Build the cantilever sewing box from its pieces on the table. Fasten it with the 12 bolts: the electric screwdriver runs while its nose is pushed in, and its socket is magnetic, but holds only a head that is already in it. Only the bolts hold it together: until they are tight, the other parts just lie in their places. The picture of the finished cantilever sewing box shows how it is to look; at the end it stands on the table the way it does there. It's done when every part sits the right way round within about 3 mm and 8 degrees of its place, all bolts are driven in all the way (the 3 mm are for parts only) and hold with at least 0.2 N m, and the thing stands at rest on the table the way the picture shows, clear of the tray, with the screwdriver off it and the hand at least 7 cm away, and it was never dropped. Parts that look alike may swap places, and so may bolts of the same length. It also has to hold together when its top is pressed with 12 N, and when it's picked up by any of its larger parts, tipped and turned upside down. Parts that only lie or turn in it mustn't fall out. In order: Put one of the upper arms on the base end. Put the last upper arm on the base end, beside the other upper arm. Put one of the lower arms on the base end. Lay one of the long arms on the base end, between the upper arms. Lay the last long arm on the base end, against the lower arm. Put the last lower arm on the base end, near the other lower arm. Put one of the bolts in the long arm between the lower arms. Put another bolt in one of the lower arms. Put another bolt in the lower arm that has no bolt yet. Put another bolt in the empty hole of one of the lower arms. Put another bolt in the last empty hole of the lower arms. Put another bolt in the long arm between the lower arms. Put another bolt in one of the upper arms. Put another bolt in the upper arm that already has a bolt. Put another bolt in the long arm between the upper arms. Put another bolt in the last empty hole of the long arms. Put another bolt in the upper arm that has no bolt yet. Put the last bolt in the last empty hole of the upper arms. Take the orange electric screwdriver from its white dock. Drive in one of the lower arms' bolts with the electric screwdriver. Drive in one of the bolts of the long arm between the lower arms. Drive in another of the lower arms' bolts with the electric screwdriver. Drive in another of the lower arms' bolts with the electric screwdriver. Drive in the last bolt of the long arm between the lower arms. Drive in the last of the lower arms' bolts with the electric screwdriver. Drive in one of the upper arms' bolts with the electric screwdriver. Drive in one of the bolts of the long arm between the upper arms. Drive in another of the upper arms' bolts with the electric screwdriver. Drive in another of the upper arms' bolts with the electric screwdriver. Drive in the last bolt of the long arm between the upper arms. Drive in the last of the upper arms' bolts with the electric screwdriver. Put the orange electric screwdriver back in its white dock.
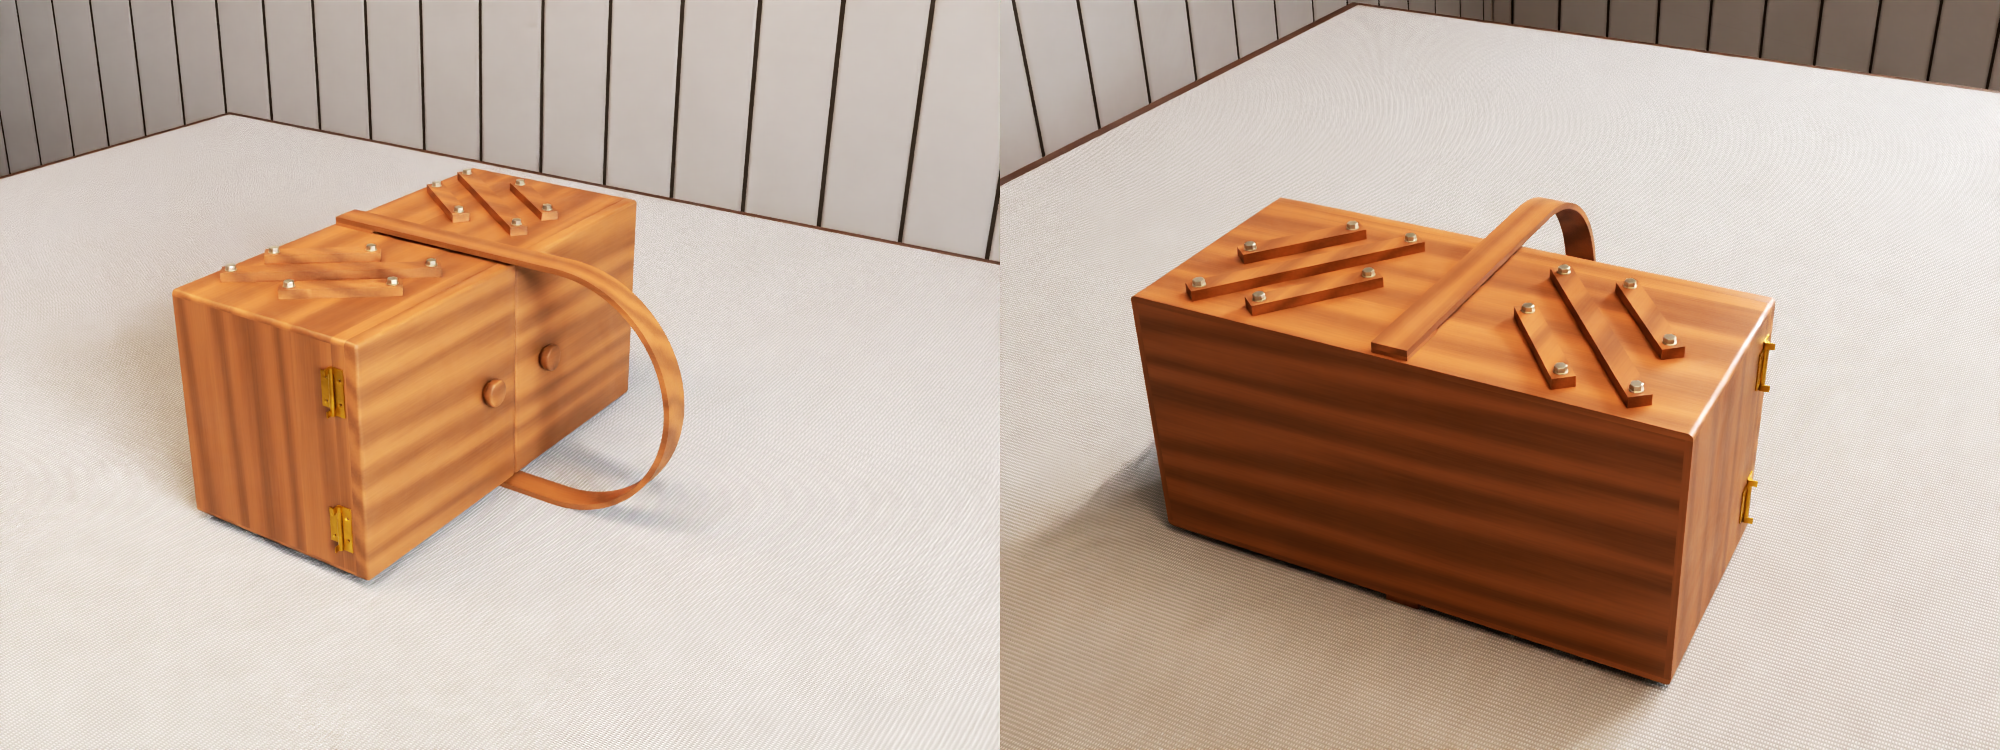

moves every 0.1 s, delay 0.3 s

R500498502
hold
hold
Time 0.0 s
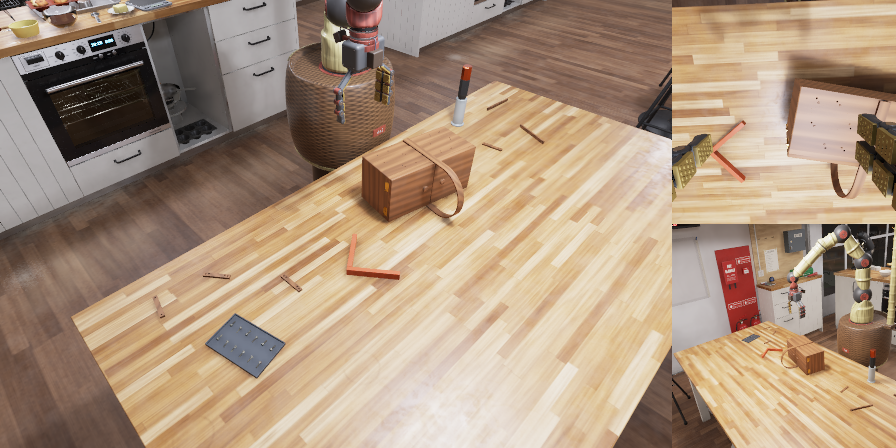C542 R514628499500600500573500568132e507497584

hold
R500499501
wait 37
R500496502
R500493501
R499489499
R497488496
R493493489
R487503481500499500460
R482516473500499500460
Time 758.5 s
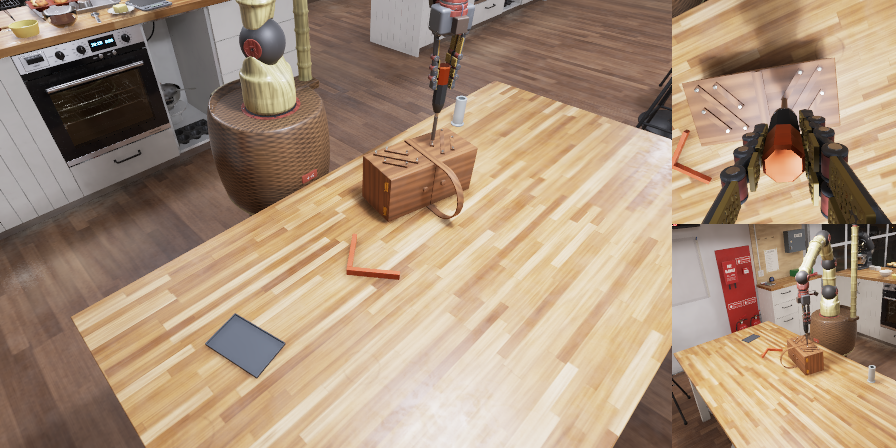C542 R565618521499600501592501538032e477503552

hold
hold
hold
hold
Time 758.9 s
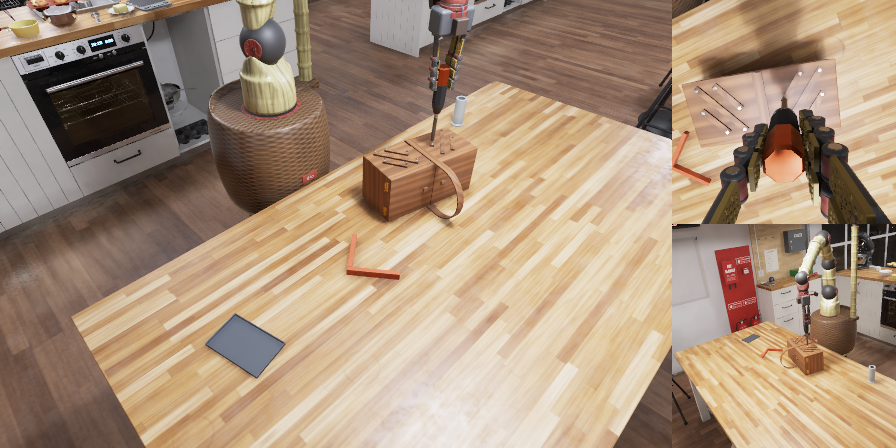C542 R565618521499600501592501538032e477503552

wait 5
R498500500
R498502500
R498504500
R499504500
hold
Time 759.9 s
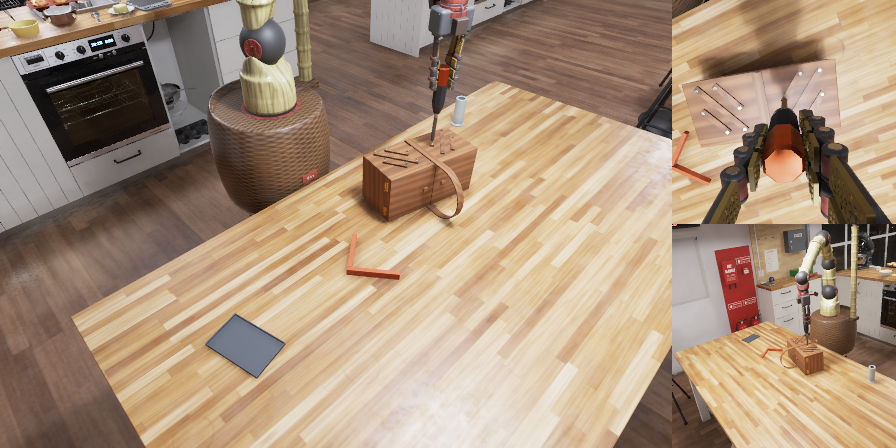C542 R565618521499600501592501538032e477504552

R499503500
hold
R497503500
hold
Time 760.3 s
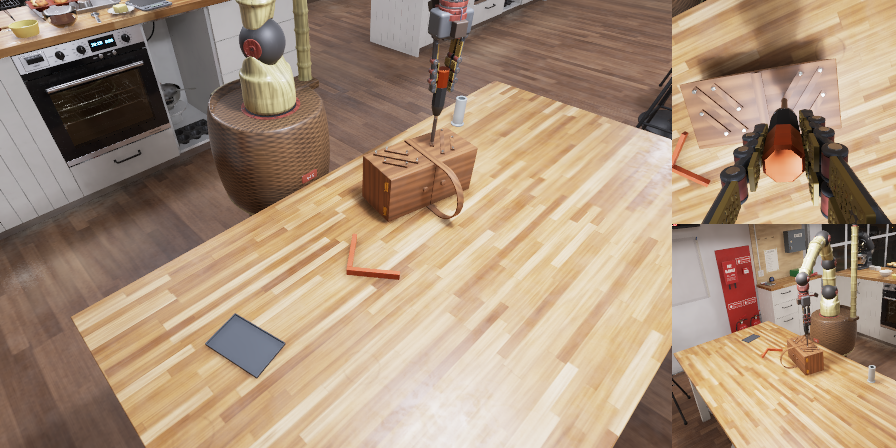C542 R565620521499600501592501538032e477504552

hold
hold
R498502501
hold
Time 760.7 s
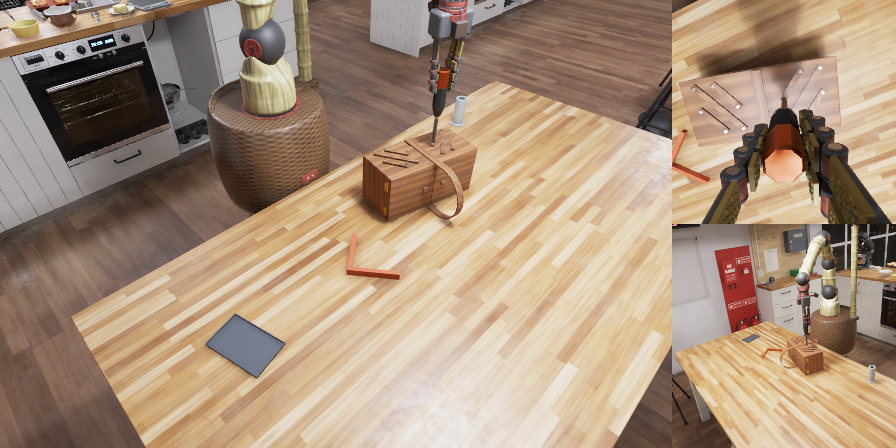C542 R565620521499600500592501538032e477504552

R497503501
hold
hold
hold
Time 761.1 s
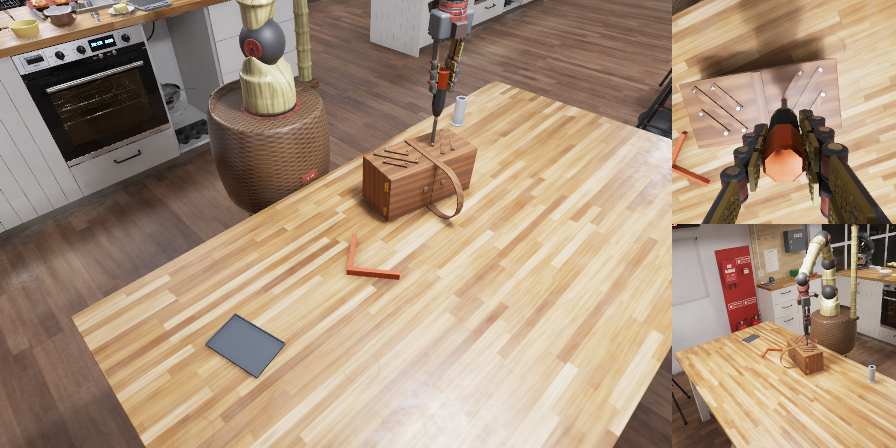C542 R565620521499600500592501538032e477504552

R497503501
R497503501
R497503501
hold
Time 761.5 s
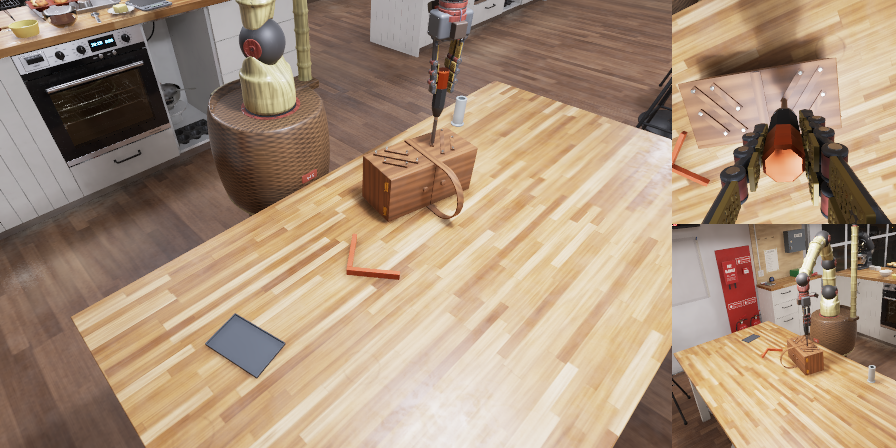C542 R565620521499600500592501538032e477504552

hold
R497503500
hold
hold
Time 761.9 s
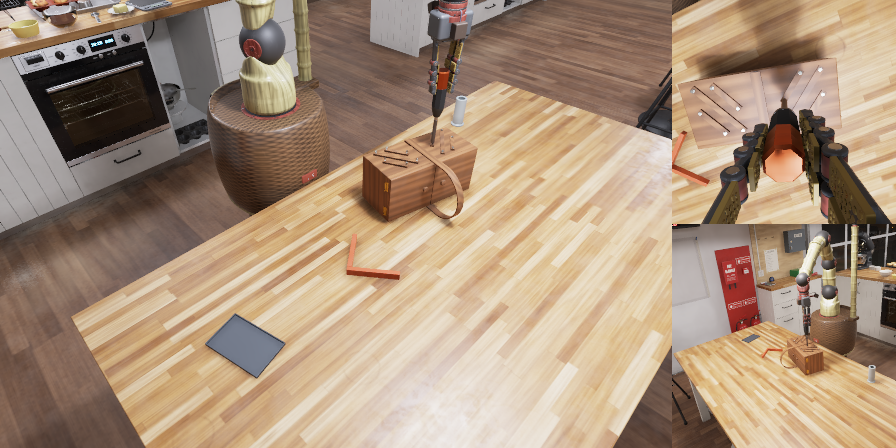C542 R565621521499600500592501538032e477504552

R497503501
hold
hold
R497503501
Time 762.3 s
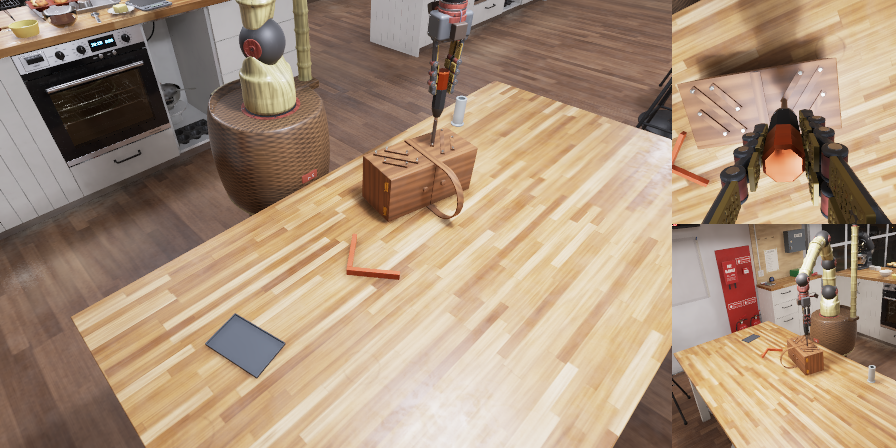C542 R565621521499600500592500538032e478504552

hold
hold
R497503501
hold
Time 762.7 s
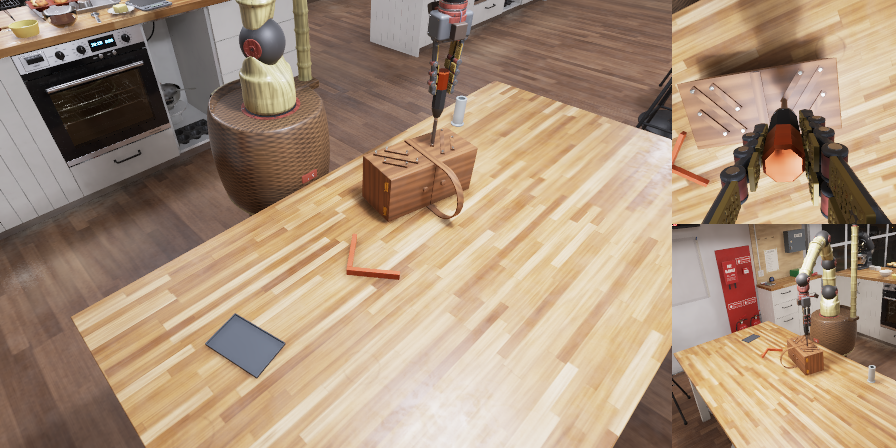C542 R565621521499600500592501538032e478504552

hold
hold
R497504501
hold
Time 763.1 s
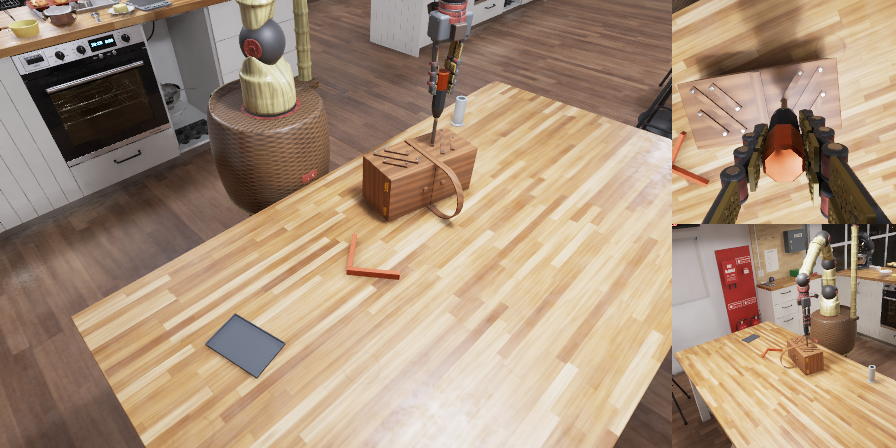C542 R565621521499600500592501538032e478504552

R497503501
hold
hold
hold
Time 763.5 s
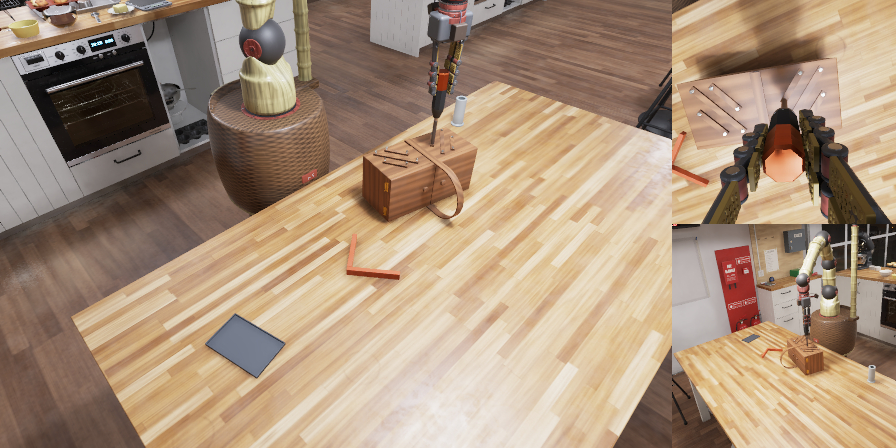C542 R565621521499600500592501538032e478504552

R497503500
R497504500
hold
R497503501
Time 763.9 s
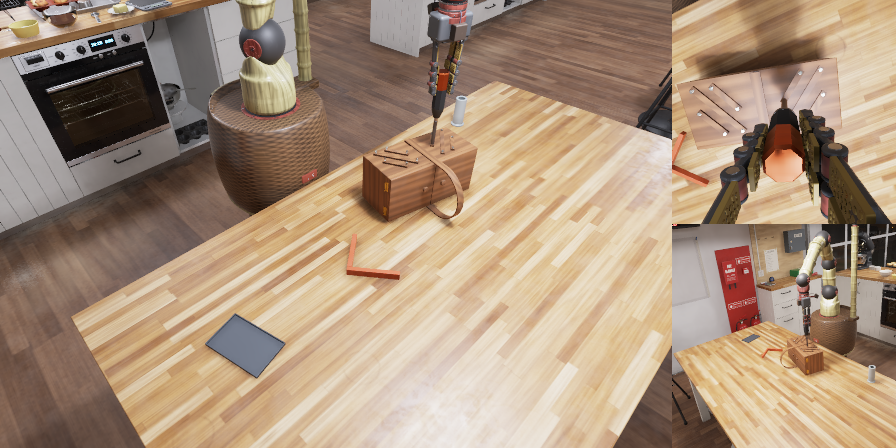C542 R565621521499600500592501538032e478504552

hold
R497503501
hold
hold
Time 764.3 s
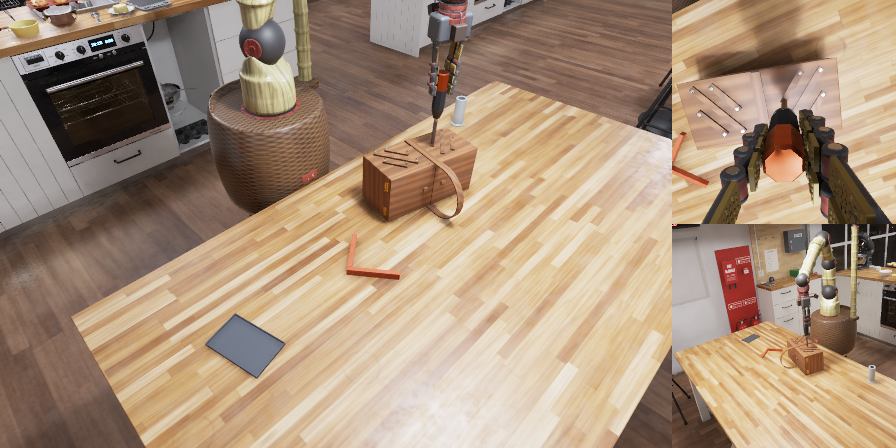C542 R565622521499600500592501538032e478504552

hold
hold
R497503501
R497504501
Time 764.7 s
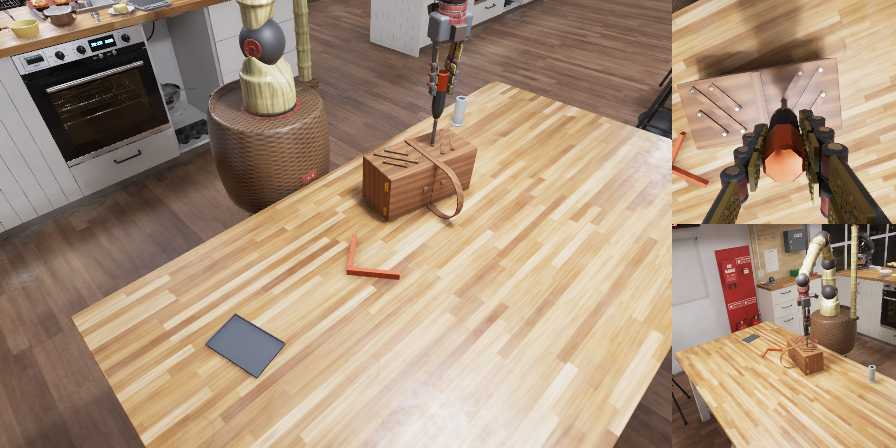C542 R565622521499600500592501538032e478504552

hold
hold
hold
hold
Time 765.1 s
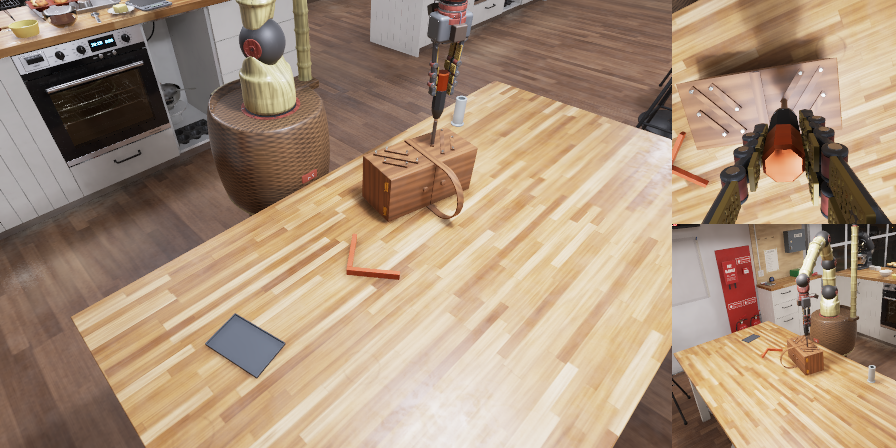C542 R565622521499600500592501539032e478504552

hold
hold
hold
hold
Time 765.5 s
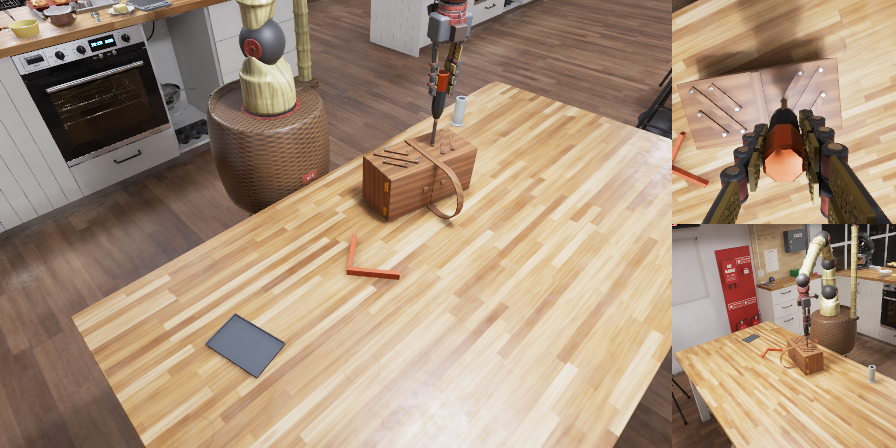C542 R565622521499600500592501538032e478504552

hold
hold
hold
hold
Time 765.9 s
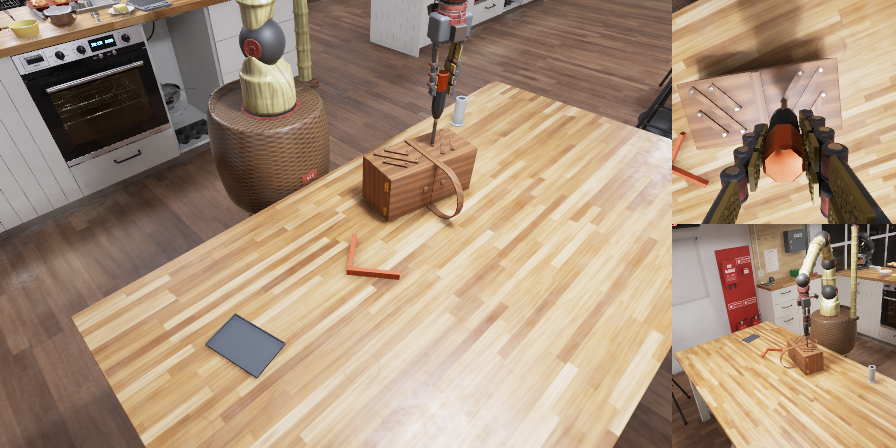C542 R565622521499600500592501538032e478504552

hold
hold
hold
hold
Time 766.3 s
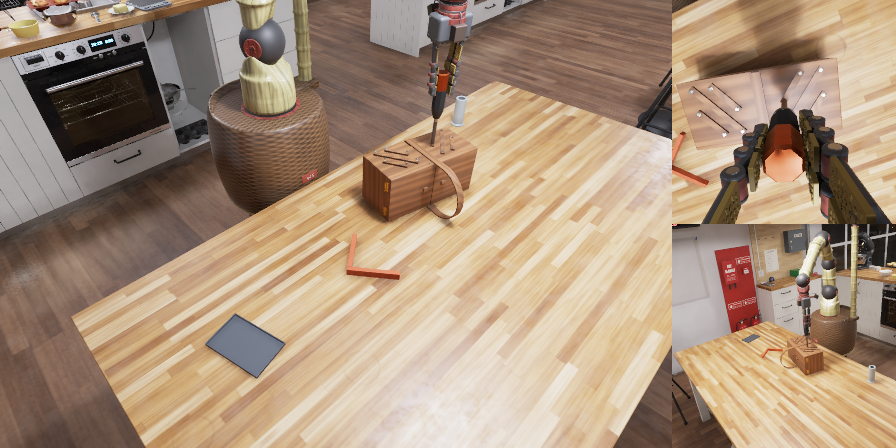C542 R565622521499600500592501538032e478504552

hold
hold
hold
hold
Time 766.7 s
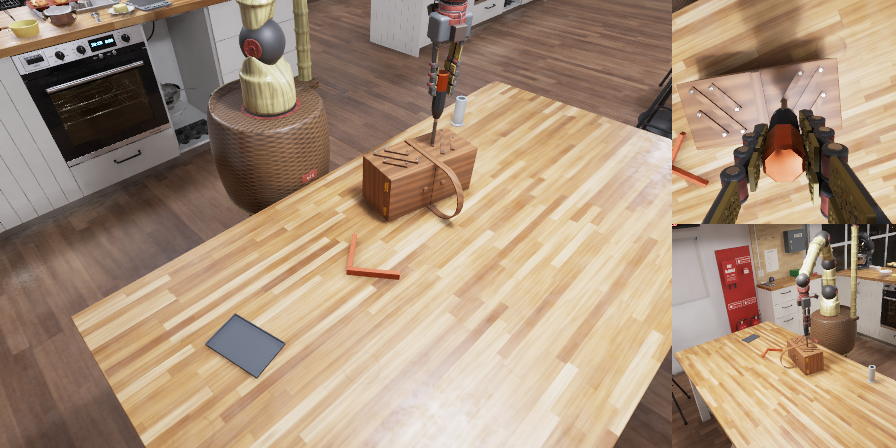C542 R565622521499600500592501538032e478504552

hold
hold
hold
hold
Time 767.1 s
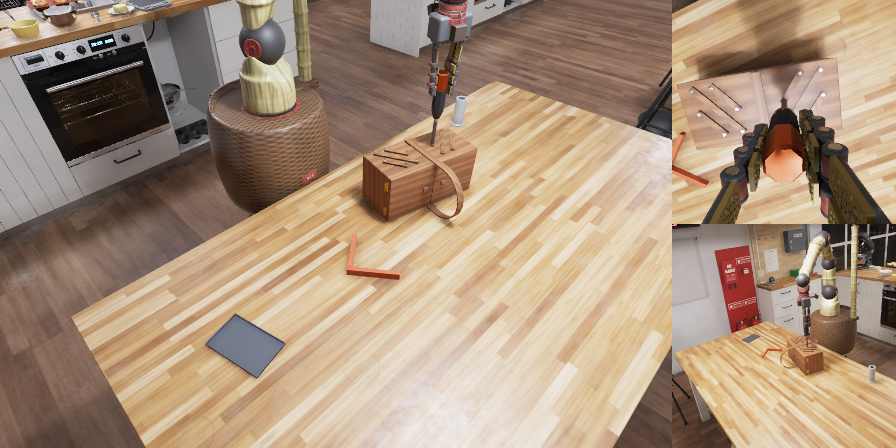C542 R565622521499600500592501538032e478504552

hold
hold
hold
hold
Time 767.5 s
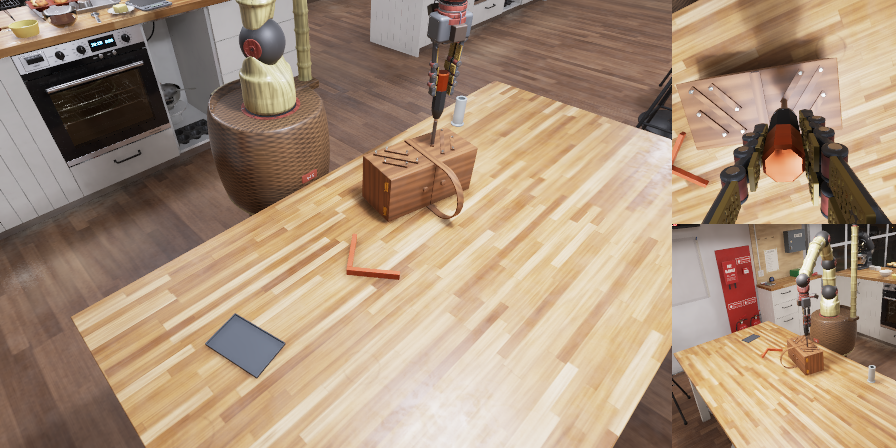C542 R565622521499600500592501538032e478504552

hold
hold
hold
hold
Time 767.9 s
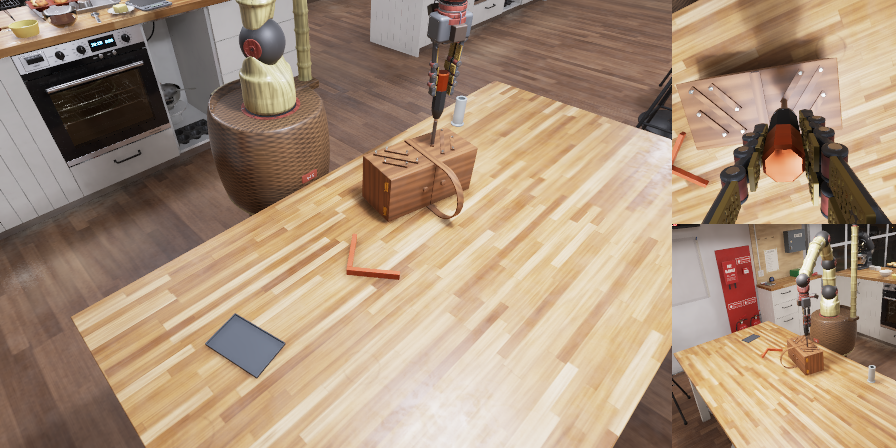C542 R565622521499600500592501538032e478504552

hold
hold
hold
hold
hold
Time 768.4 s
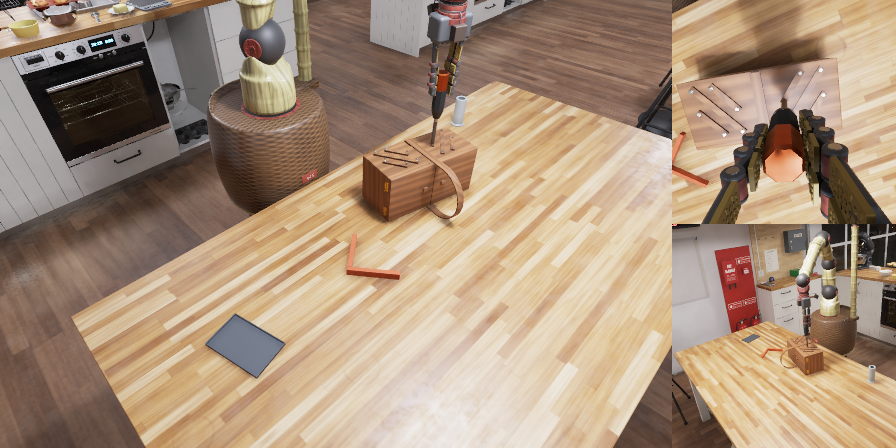C542 R565622521499600500592501538032e478504552

hold
hold
hold
hold
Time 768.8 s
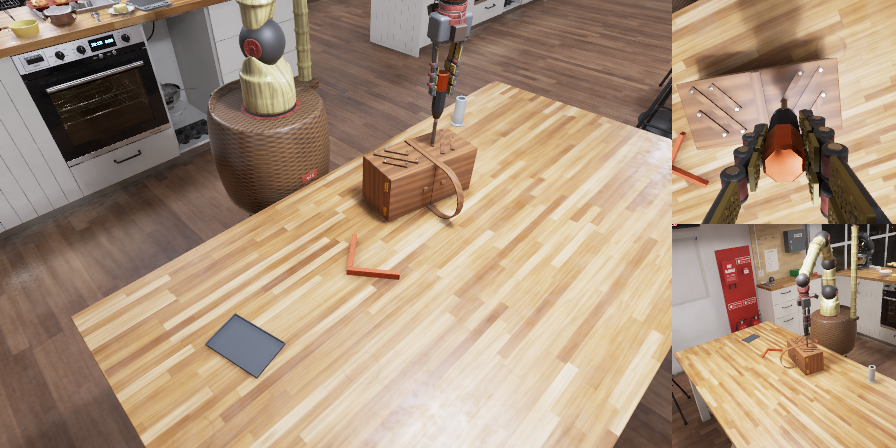C542 R565622521499600500592501538032e478504552

hold
hold
hold
hold
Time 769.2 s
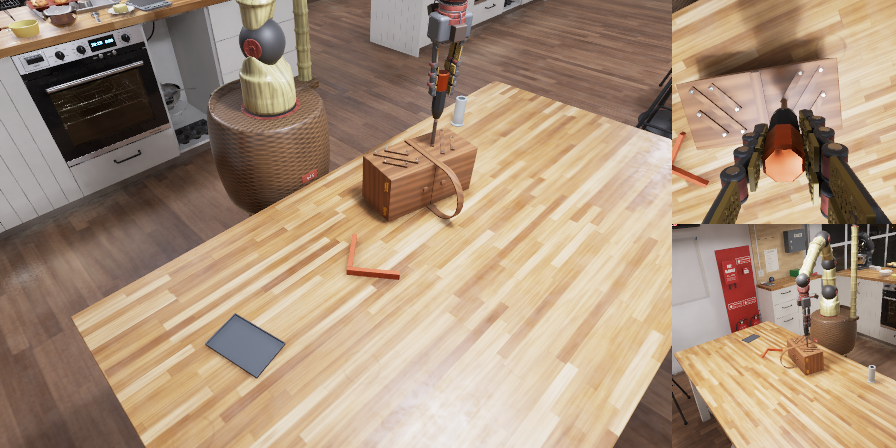C542 R565622521499600500592501538032e478504552

hold
hold
R497501500
R497499500
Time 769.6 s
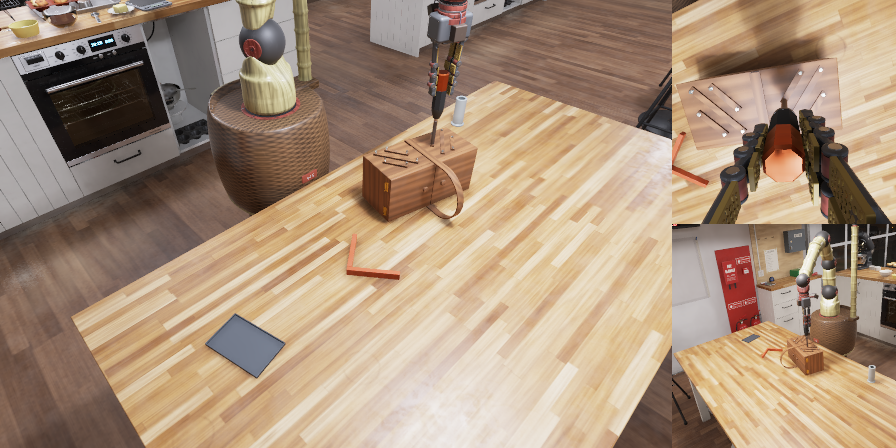C542 R565622521499600500592501538032e478504552

R498496500
R497492501
R494488500
R489483497
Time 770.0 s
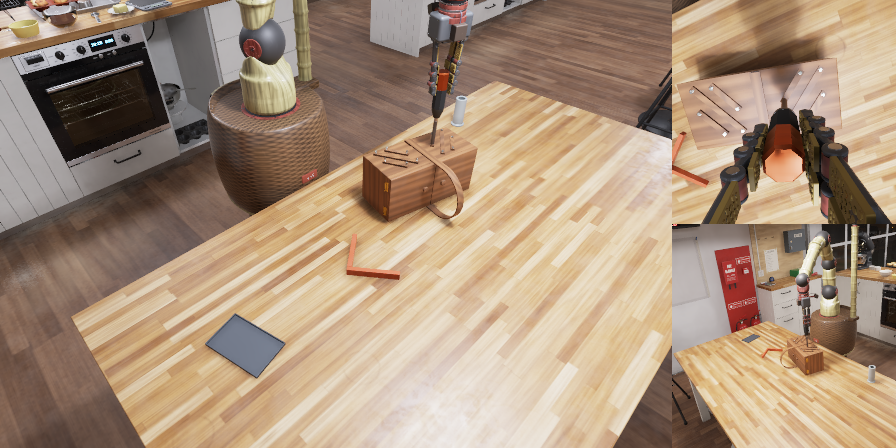C542 R565621521499600501592501538032e478504552

R480485490
R473491484
R467496480
R466498480
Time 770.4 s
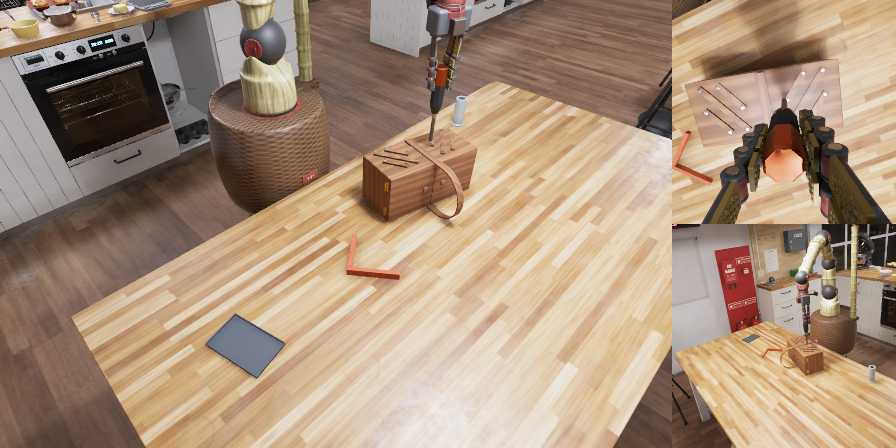C542 R563617520499600501592501538032e475503552

R471499483
R478500488
R487501494
R494502498
